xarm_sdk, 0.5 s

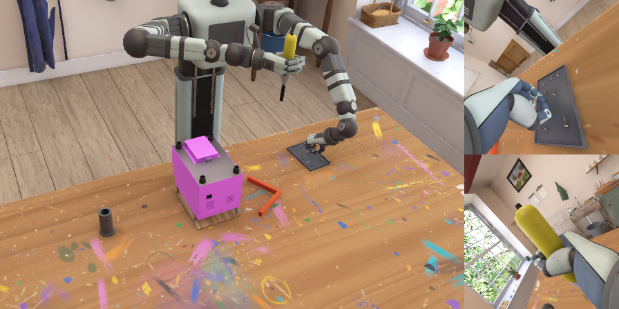R 564 41 484, 9 100 1, 100 -9 1, 0, tips 13 37 102, 18 40 104, 6 39 103, -10 37 100. L 499 205 25, -4 -4 -100, 81 58 -5, 0, tips 15 -35 90, 16 -45 91, 6 -37 55, -9 -35 48. Base. Camera 1697 -772 1218, -69 37 -63, 42 90 7
right.set_servo_cartesian([564.1, 41.1, 483.9, 32.9, -89.2, -127.9])
right.set_gripper_position(0)
right.move_thumb(12.9, 36.9, 101.6)
right.move_index(17.7, 40.0, 104.0)
right.move_middle(5.9, 38.7, 103.1)
right.move_ring(-10.0, 36.8, 99.6)
left.set_servo_cartesian([498.8, 205.5, 25.0, -176.9, 0.3, 125.4])
left.set_gripper_position(0)
left.move_thumb(14.9, -34.6, 89.6)
left.move_index(15.7, -45.0, 91.2)
left.move_middle(5.5, -37.4, 54.7)
left.move_ring(-8.7, -35.4, 48.0)
base.move(0.0, 0.0, 0.0)

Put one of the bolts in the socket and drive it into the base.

right.set_servo_cartesian([564.1, 41.1, 484.3, 57.2, -89.5, -152.2])
right.move_thumb(19.0, 58.0, 91.4)
right.move_index(14.8, 13.8, 85.5)
right.move_middle(4.3, 33.4, 99.6)
right.move_ring(-9.9, 36.5, 99.4)
left.set_servo_cartesian([498.3, 205.4, 29.1, -176.8, 0.2, 125.4])
left.move_thumb(15.3, -39.5, 87.4)
left.move_index(16.2, -39.9, 88.1)
left.move_middle(5.5, -37.4, 52.9)
left.move_ring(-8.7, -36.4, 46.8)
base.move(-0.1, 0.0, 0.0)
